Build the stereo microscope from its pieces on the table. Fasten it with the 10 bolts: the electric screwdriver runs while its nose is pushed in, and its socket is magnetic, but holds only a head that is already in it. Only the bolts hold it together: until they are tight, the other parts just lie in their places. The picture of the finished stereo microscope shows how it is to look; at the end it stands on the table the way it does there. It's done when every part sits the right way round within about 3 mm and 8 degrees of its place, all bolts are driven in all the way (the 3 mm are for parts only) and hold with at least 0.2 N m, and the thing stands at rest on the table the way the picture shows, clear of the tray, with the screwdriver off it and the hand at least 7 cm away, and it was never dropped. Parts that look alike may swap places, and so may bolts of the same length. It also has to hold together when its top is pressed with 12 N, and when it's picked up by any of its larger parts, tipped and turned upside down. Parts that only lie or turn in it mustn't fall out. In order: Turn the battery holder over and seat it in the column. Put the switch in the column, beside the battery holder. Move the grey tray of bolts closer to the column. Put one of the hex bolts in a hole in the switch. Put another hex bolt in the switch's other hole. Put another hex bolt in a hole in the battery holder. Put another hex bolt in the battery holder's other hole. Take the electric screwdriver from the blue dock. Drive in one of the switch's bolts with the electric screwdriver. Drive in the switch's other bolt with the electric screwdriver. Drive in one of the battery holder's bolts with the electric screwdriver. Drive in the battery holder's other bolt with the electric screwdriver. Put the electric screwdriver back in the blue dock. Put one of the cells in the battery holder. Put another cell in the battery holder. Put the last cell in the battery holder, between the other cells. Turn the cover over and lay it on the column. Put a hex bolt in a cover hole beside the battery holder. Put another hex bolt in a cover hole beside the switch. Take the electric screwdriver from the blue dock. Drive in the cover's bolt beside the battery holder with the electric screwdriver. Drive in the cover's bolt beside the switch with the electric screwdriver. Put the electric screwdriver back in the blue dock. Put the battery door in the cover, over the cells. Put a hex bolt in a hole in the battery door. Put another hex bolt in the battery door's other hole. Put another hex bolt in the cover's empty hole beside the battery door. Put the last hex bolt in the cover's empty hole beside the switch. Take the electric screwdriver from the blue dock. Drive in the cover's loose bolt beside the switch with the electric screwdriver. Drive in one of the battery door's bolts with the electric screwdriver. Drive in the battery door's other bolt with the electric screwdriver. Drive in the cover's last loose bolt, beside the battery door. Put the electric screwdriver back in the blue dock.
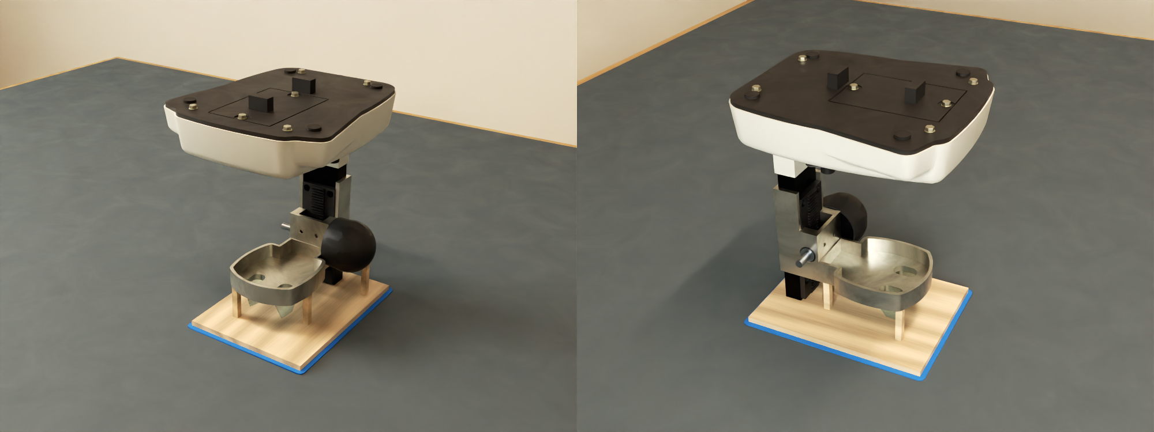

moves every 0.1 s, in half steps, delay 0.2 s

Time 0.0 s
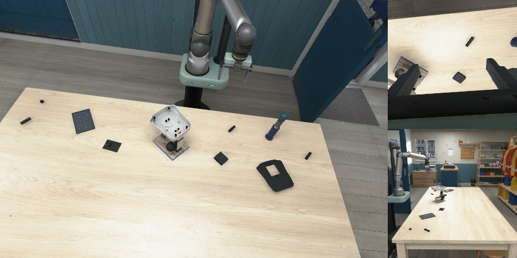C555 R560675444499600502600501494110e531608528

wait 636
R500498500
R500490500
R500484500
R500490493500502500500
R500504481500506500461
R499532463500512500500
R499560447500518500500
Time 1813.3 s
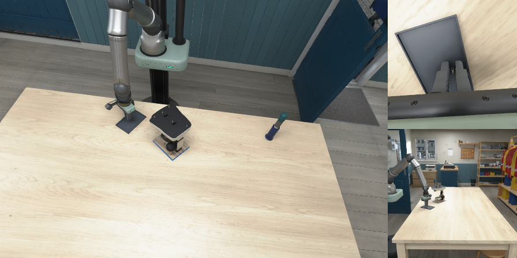C555 R430754437497600498427499568010e436614477

hold
R500502500
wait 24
R500500500
hold
hold
hold
hold
hold
hold
hold
hold
hold
hold
hold
hold
hold
hold
hold
hold
hold
hold
hold
hold
hold
hold
hold
R500498500
hold
hold
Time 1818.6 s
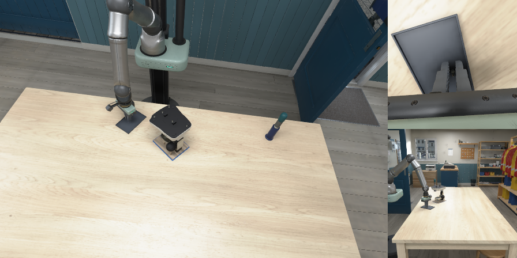C555 R430756437496600498426499568010e436616475

hold
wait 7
R500500500500500500490
hold
hold
hold
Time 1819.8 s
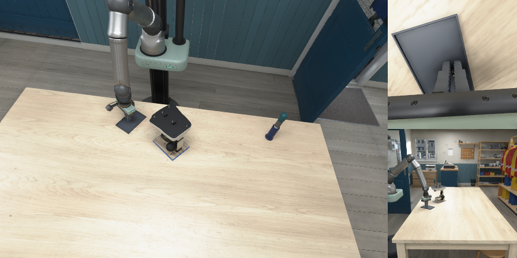C555 R430756437496600498427499568006e436616476

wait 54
R500498500
R500494500
R501488502
R501480502
R500470500e511478514
R500456500
R502436499
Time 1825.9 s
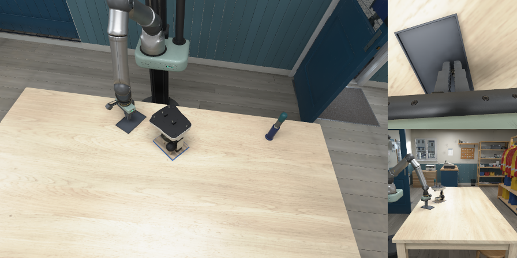C555 R430752437496600497427499568006e437612478

R498420501
R500408500
R500408500
R500414500
R502430499
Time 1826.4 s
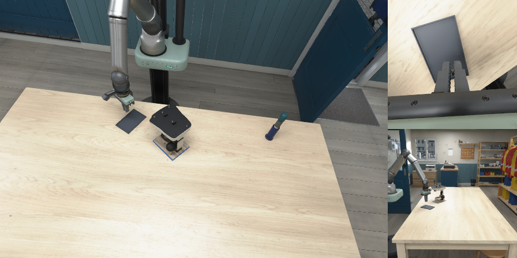C555 R430734437496600497427499568006e438602489

R502456499
R500480500
R498494501
hold
hold
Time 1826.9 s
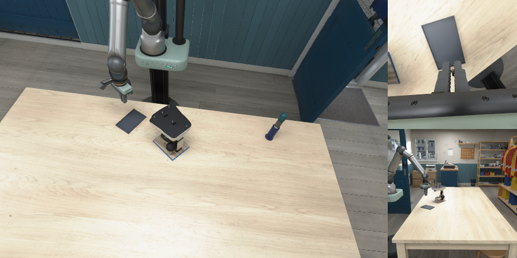C555 R430718437496600498427499568006e440594499

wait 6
B500501500
B500510500
B500525500
B501540500
B501549500
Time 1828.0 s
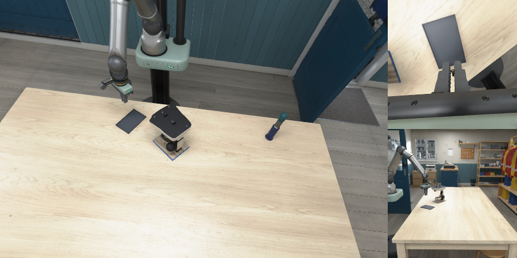C555 R433718437497600498427499568006e442594499

B501553500
B501550500
R499500498 B500541500
B500527500
B501512500
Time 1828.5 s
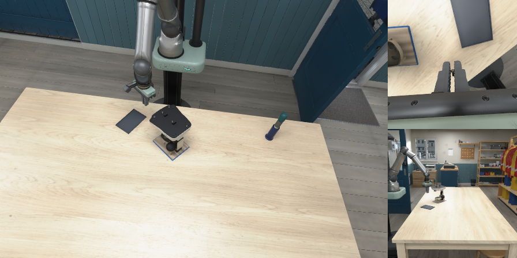C555 R460718435496600498427499568006e467594497

hold
hold
hold
hold
hold
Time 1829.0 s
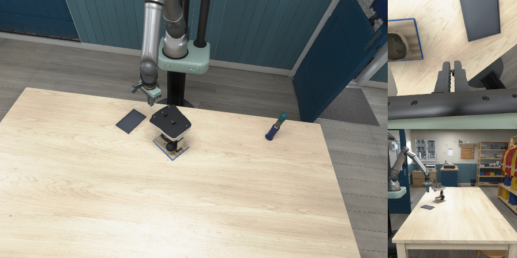C555 R464718434496600498427499568006e474594497

hold
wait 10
R500496500
R500486500
R502464499
R502442496499502505500
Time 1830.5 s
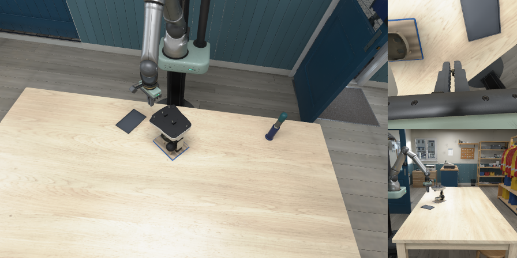C555 R465718434496600498427499568006e475594497

R508426486496508516500
R515420470493514527500
R525430452491518540500
R536442435487522549500
R546456424482522552500
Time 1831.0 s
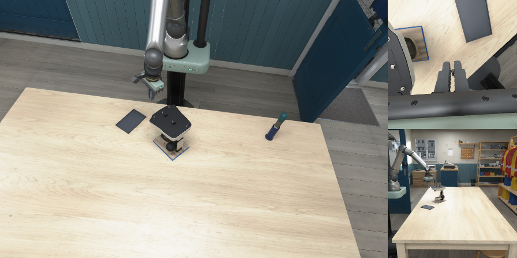C555 R466702431485599495431493572006e482589505

R549466422479522550500
R549474422478520548500
R551480421476518549500
R554488419474518550500
R556496418472516551500
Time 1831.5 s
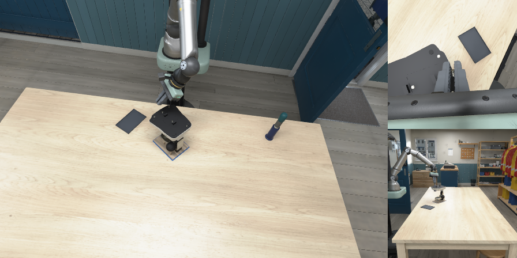C555 R478689411441580487455480587006e500595494

R554508419472514551500
R550520428471512550500
R541536443471508545500
R530548457474506539500
R515546475483502526500
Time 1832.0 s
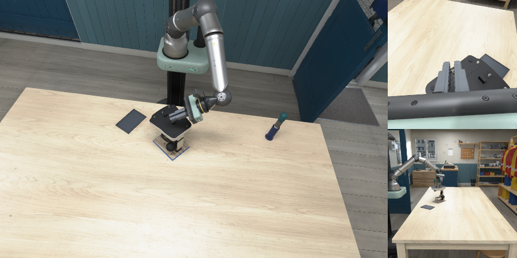C555 R494689390410540483477489597006e524620475

R506540490492500514500
R499524498
R499516498
R499508498500500500500
hold
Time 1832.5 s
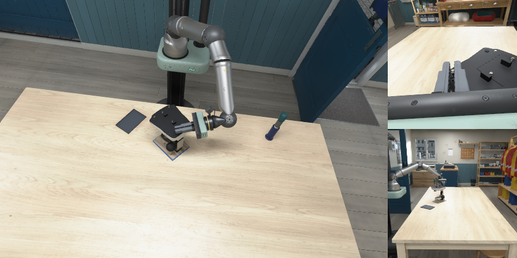C555 R498699383403517481481498598006e534640468

R500500500
hold
hold
hold
hold
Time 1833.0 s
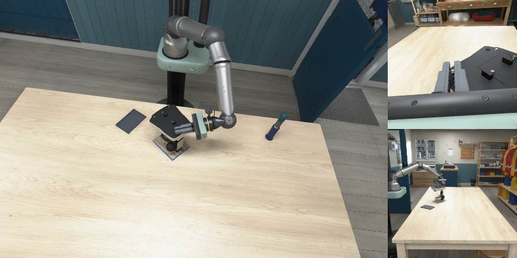C555 R498700383403517481481498598006e534640468

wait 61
R500504500
R500506500
R500506500
hold
hold
hold
hold
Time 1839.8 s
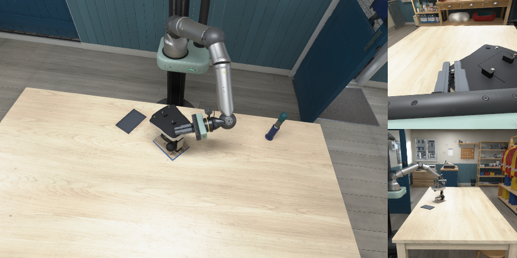C555 R498701383403517481481498598006e534641467

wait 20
R500504500
R500508500
R500512500
R500512500e501516502
R500508500
R500500500
hold
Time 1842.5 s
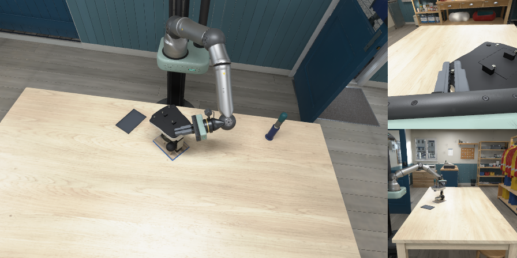C555 R498703383403517481480499598006e534643467

hold
hold
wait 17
R500500500500500500514
R500500500500500500509
hold
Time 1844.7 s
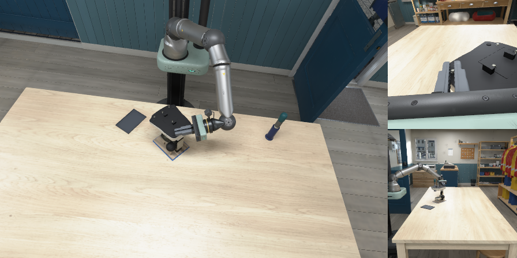C555 R498703383403517481481498598020e534643467

hold
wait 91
R500498500
R500496500
R500488500
R500478500
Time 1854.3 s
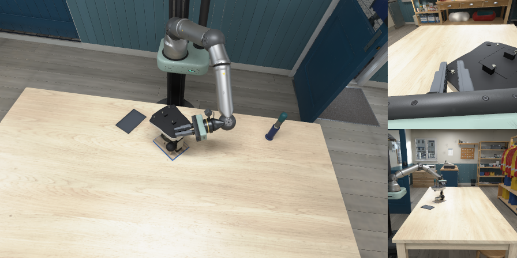C555 R498703383403517481481498598015e534643468

R500470500
R500462500
R500452500
R500450500
R500464500
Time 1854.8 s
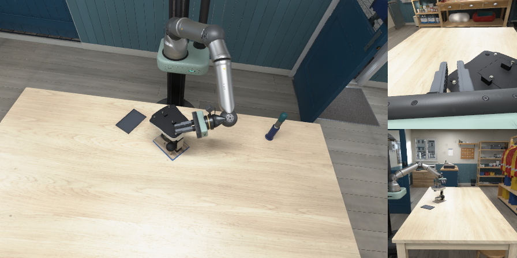C555 R498695383403517481481499598015e534639469

R500480500
hold
hold
hold
hold
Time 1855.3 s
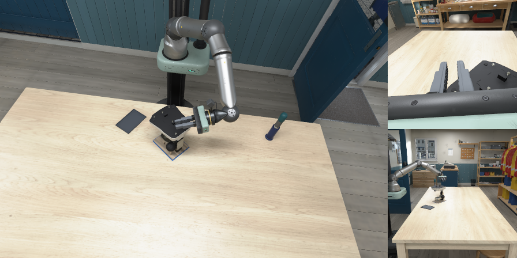C555 R498688383403517481481498598015e533635471

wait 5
B500503500
B500512500
B500525500
B501538500
B501548500
R502500499 B501556500
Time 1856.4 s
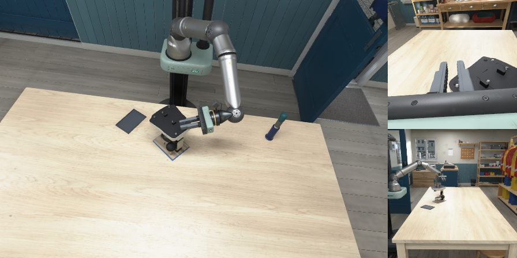C555 R508688382403517481481499598015e543635470

B501560500
B501560500
B501556500
B501549500
B501540500
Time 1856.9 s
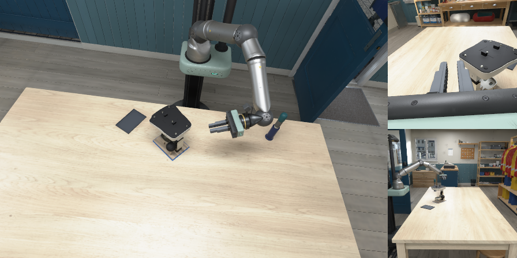C555 R537688380403517481481498598015e568635468

B500528500
B500515500
hold
hold
hold
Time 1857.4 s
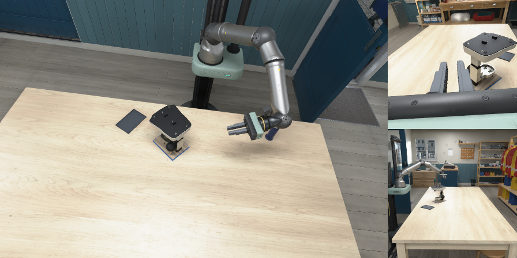C555 R554688379403517481481498598015e588635467

hold
hold
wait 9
R501498502499500498500
R504498502498500497500
R518492508494502490500
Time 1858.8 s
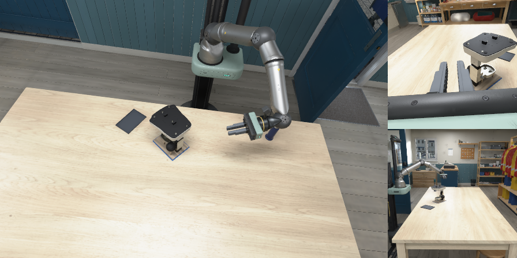C555 R553688379403517481481498598015e588635467

R538488517488506477540
R560486530481510465540
R577490540478512455539
R589496545477516449500
R593502547477520449500
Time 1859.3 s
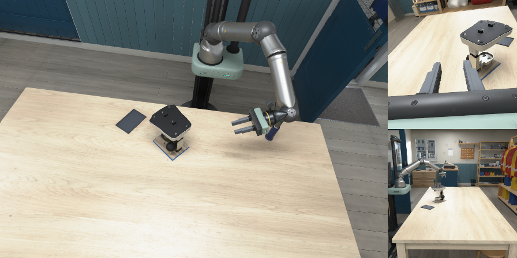C555 R563685384408536483487514598059e587626472

R598506547478522451500
R598506547479526450500
R598506547484528449500
R599510546486530450500
R600512547487532452500
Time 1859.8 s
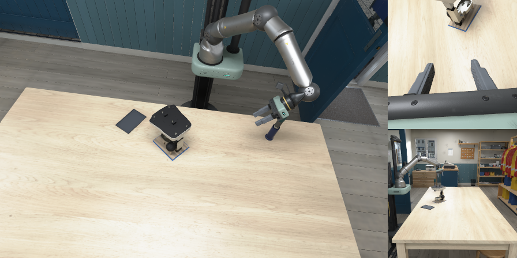C555 R587686396429569487515533593059e586617479

R599512546489534451500
R599516546494534450500
R600518547496536451500
R595522546500536453500
R585526540503534459500
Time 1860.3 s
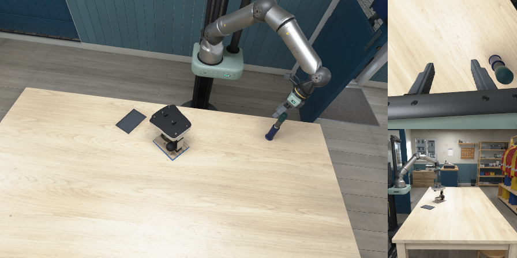C555 R617690410469595495560524577059e584610485

R560526527502526468500
R536520514502516480500
R515510505501508490500
R504506500
hold
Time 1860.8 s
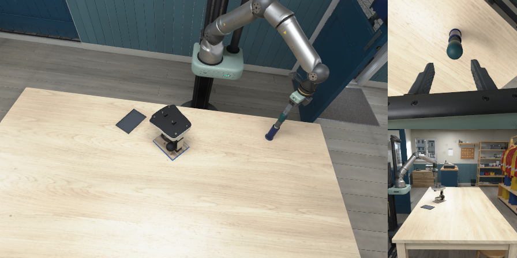C555 R633695419496600501580503560059e582609487

hold
hold
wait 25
R498502501
R499506503
R497516507499500498500
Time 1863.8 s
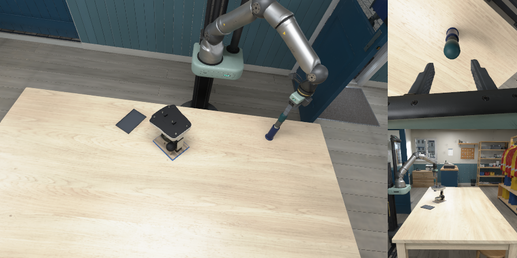C555 R634696419497600501580502559059e582609486

R493530511499500498488
R492544510
R495558508
R496568505
R498568504
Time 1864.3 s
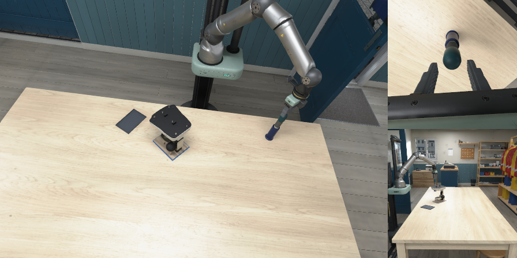C555 R632706421498600500580501559047e582609486

R498562501
R500552500
R500538500
R500524500
R500512500
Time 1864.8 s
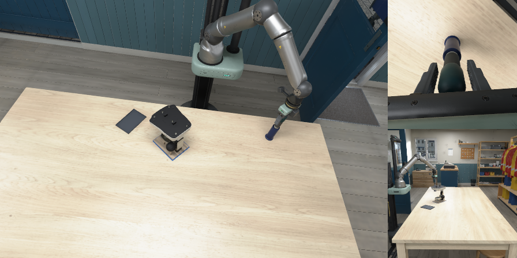C555 R632721421498600500580501559047e585614482

R500506500
hold
hold
R500500500500500500460
R500500500500500500460
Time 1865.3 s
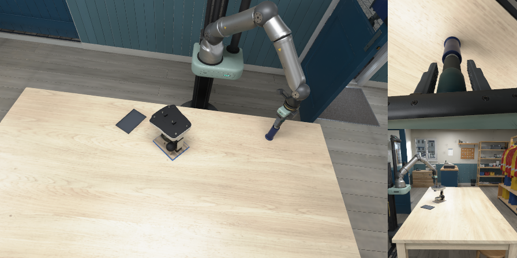C555 R632723421498600500580501559047e586615481

R500500500500500500460
R500500500500500500490
R500500500500500500490
R500500500500500500490
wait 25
R500494500
R500482500e501482502
R500464500e502464499
R502450499e502452499
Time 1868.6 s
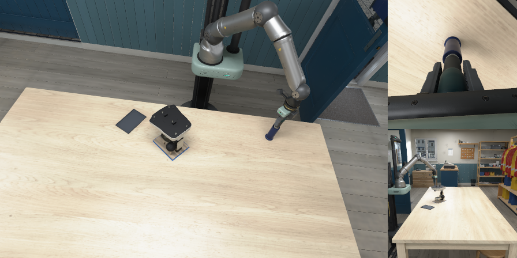C555 R632723421498600500580501559034e586615481

R500446500e500448500
R500448500e500446500
R500456500e501454497
R500470500e502466496
R500486500
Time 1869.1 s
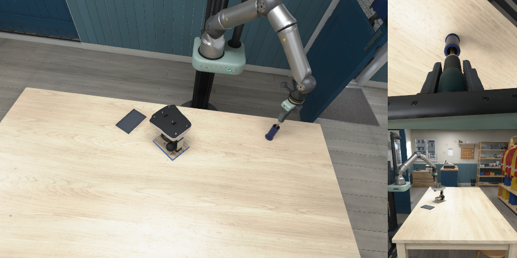C555 R632711421498600500580501559034e586603481

hold
hold
hold
hold
hold
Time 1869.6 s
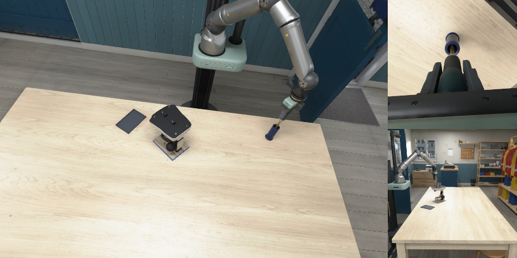C555 R632707421498600500580501559034e586599481

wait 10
R500494500
R500490500
R500474500
R500456500
R500444500
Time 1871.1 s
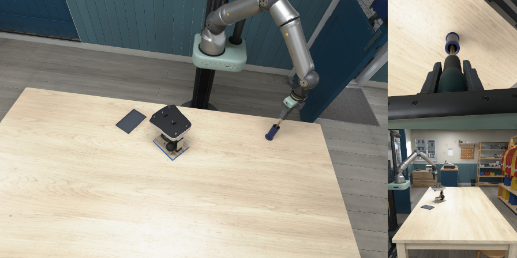C555 R632706421498600500580501559034e586599481

R500442500
R500456500
R500476500
R499488498500502500500
R495492499500504500500
